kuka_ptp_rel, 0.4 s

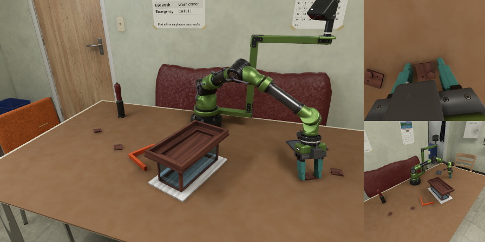R joints -40 58 35 71 -64 60 40, 326 488 16, 22 13 -97, 50 -87 0, 54. Camera 1206 332 625, -84 -33 -43, -35 94 -3

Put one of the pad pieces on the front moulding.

GRIP(14.4)
